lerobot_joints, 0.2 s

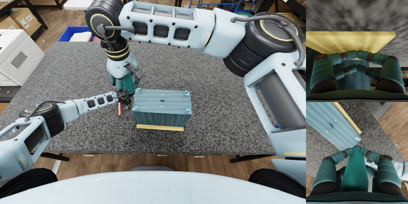R joints 100 0 -86 84 -82 95 130, 403 89 1102, 2 -2 -100, -70 72 -3, 12, tips 18 -15 129, 19 13 129, -19 7 128, -19 -8 128. L joints 52 28 -89 68 -70 42 12, 463 20 773, -4 -67 -75, 100 -7 1, 0, tips 19 5 106, 19 -6 106, -19 -6 108, -19 6 108. Torso joints 758. Base. Head 0 58. Camera 121 0 1443, 53 0 -85, 0 -100 0
{"right_j1.pos": 99.8, "right_j2.pos": -0.3, "right_j3.pos": -86.4, "right_j4.pos": 83.5, "right_j5.pos": -82.0, "right_j6.pos": 95.3, "right_j7.pos": 130.1, "right_grip.pos": 11, "right_thumb_x.pos": 18.5, "right_thumb_y.pos": -14.9, "right_thumb_z.pos": 129.2, "right_index_x.pos": 18.6, "right_index_y.pos": 13.2, "right_index_z.pos": 128.8, "right_middle_x.pos": -18.6, "right_middle_y.pos": 7.3, "right_middle_z.pos": 127.8, "right_ring_x.pos": -18.6, "right_ring_y.pos": -8.0, "right_ring_z.pos": 128.3, "left_j1.pos": 51.9, "left_j2.pos": 28.2, "left_j3.pos": -89.0, "left_j4.pos": 68.3, "left_j5.pos": -70.0, "left_j6.pos": 41.6, "left_j7.pos": 12.1, "left_grip.pos": 0, "left_thumb_x.pos": 18.5, "left_thumb_y.pos": 5.5, "left_thumb_z.pos": 106.4, "left_index_x.pos": 18.6, "left_index_y.pos": -5.8, "left_index_z.pos": 106.3, "left_middle_x.pos": -18.6, "left_middle_y.pos": -5.7, "left_middle_z.pos": 108.2, "left_ring_x.pos": -18.6, "left_ring_y.pos": 5.9, "left_ring_z.pos": 108.0, "t1.pos": 757.7, "forward.pos": 0.0, "left.pos": 0.0, "turn_left.pos": 0.0, "pan.pos": 0.1, "tilt.pos": 58.1}

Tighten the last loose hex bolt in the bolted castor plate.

{"right_j1.pos": 99.9, "right_j2.pos": -0.6, "right_j3.pos": -86.4, "right_j4.pos": 82.9, "right_j5.pos": -81.9, "right_j6.pos": 95.6, "right_j7.pos": 129.8, "right_grip.pos": 0, "right_thumb_x.pos": 16.1, "right_thumb_y.pos": 9.8, "right_thumb_z.pos": 115.9, "right_index_x.pos": 25.6, "right_index_y.pos": -22.8, "right_index_z.pos": 101.8, "right_middle_x.pos": -9.6, "right_middle_y.pos": -15.7, "right_middle_z.pos": 112.8, "right_ring_x.pos": -9.6, "right_ring_y.pos": 16.0, "right_ring_z.pos": 112.4, "left_j1.pos": 51.0, "left_j2.pos": 27.8, "left_j3.pos": -88.4, "left_j4.pos": 67.0, "left_j5.pos": -69.1, "left_j6.pos": 41.9, "left_j7.pos": 10.3, "left_grip.pos": 0, "left_thumb_x.pos": 18.6, "left_thumb_y.pos": 3.7, "left_thumb_z.pos": 106.4, "left_index_x.pos": 18.6, "left_index_y.pos": -1.6, "left_index_z.pos": 105.2, "left_middle_x.pos": -18.6, "left_middle_y.pos": -1.6, "left_middle_z.pos": 105.2, "left_ring_x.pos": -18.6, "left_ring_y.pos": 0.9, "left_ring_z.pos": 104.6, "t1.pos": 757.3, "forward.pos": 0.0, "left.pos": 0.0, "turn_left.pos": 0.0, "pan.pos": 0.0, "tilt.pos": 58.0}
